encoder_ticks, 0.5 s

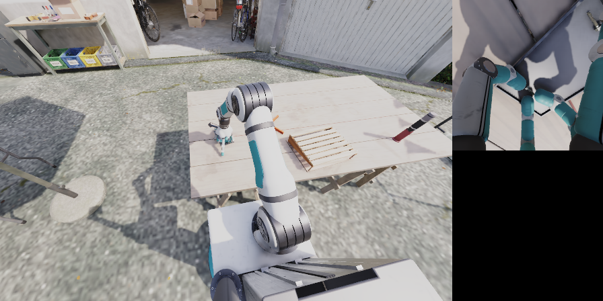R joints -6 50 89 0 40 94, 652 66 768, 1 0 -100, 4 -100 0, 19, tips 0 -17 133, 113 -37 129, 10 14 133, -10 14 132, -111 -36 131. Torso joints 637. Base. Head -11 55. Camera 15 174 1573, 57 -11 -82, -18 -98 0
1976,2620,3058,2050,2507,3115,19,0,-17,133,113,-37,129,10,14,133,-10,14,132,-111,-36,131,637,0,0,2048,1927,2670

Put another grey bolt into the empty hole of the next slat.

1976,2624,3059,2050,2500,3117,19,0,-18,133,113,-37,129,10,14,133,-10,14,132,-114,-37,128,637,0,0,2048,1927,2670
